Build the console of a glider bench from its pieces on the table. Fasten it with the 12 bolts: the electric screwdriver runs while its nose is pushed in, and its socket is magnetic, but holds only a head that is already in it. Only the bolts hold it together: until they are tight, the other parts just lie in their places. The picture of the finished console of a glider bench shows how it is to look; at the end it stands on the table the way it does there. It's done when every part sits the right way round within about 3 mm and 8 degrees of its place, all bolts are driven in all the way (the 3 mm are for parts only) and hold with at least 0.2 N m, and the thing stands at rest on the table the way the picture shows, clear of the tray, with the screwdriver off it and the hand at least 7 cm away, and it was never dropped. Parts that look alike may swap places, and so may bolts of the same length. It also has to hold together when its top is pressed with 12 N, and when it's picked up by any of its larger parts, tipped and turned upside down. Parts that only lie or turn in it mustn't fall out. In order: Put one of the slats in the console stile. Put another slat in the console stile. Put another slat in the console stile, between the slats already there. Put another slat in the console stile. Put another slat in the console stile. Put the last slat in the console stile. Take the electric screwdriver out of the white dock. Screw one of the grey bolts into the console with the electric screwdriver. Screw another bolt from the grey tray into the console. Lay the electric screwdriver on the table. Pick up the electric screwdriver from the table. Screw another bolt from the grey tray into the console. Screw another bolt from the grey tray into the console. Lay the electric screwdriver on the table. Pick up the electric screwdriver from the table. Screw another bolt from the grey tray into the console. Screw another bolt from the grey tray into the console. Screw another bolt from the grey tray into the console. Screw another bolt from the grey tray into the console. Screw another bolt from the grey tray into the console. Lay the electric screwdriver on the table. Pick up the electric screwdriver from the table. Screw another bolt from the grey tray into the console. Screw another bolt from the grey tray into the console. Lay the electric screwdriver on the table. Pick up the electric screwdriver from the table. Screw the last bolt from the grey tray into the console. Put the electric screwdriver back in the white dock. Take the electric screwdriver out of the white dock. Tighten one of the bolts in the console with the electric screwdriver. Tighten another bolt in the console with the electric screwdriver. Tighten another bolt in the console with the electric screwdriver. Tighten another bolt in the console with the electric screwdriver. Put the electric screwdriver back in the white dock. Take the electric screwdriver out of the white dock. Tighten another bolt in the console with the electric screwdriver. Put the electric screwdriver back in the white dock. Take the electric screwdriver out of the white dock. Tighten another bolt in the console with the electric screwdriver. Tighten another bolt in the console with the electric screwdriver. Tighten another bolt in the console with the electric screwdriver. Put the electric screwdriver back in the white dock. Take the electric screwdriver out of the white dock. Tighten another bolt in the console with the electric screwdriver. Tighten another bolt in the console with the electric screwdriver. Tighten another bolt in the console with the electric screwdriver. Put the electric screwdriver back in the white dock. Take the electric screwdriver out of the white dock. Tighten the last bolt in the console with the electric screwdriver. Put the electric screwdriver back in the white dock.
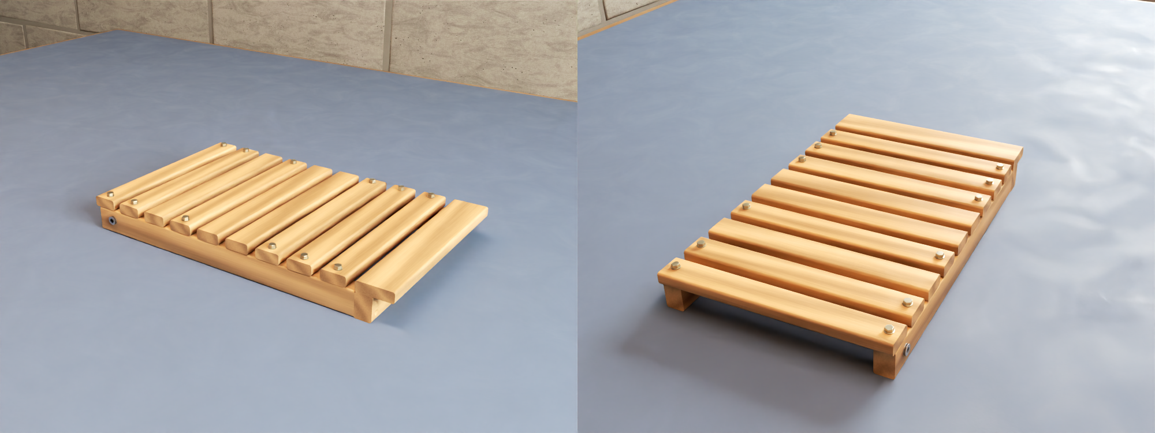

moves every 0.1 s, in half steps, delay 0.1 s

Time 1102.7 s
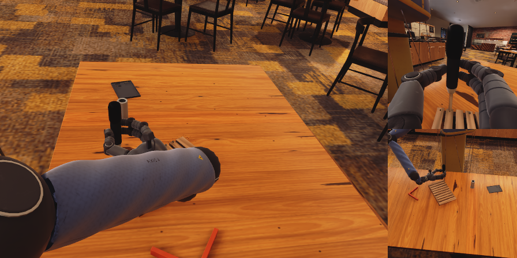C536 R461632425429499570570500571023t500478676i515523678m485524678e458560297

hold
Re469566515
hold
R495500498t500522491
R496502500e511498511
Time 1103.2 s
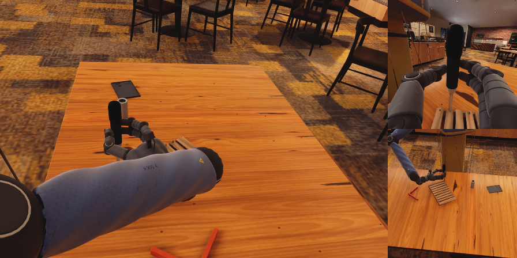C536 R461632426429499570570500571023t500478676i515523678m485524678e453568298

R496506502
R498508501e517490508
hold
R496504500
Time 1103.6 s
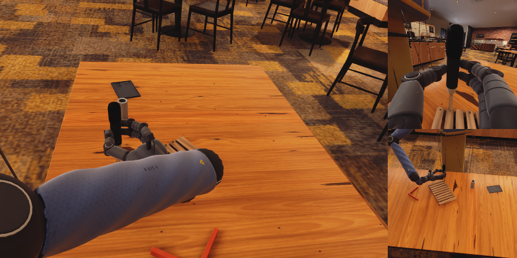C536 R461633426429499570570499571023t500478676i515523678m485523678e455567299

hold
hold
hold
hold
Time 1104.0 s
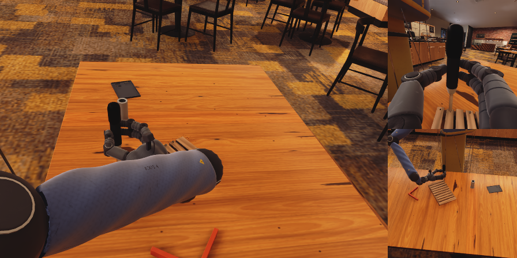C536 R461633425429499570570499571023t500478676i515523678m485523678e455567299

hold
hold
hold
R497502499
